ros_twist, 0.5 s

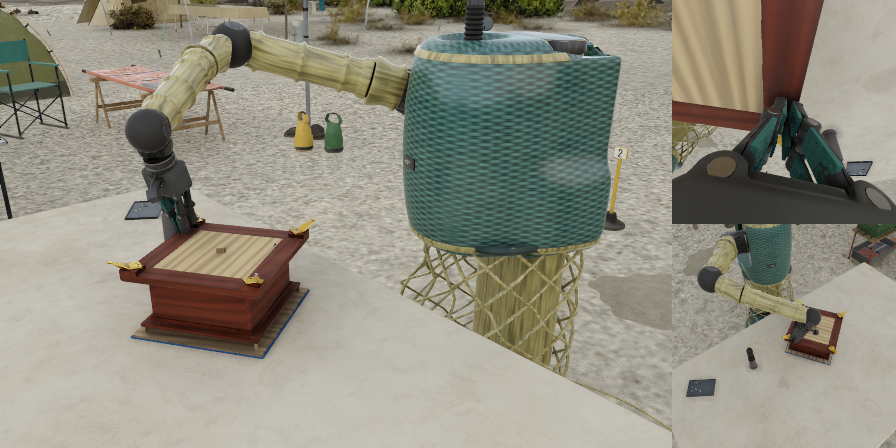R 737 9 165, -23 -25 -94, 73 -68 0, 7. Base. Camera 788 1321 661, -27 -89 -37, -96 30 -1

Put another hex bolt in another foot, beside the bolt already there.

twist: {linear: {x: 0.000, y: 0.000, z: 0.000}, angular: {x: 0.00, y: -0.02, z: 0.00}}
gripper: {position: 0.012}
cmd_vel: {linear: {x: 0.000, y: 0.000}, angular: {z: 0.000}}
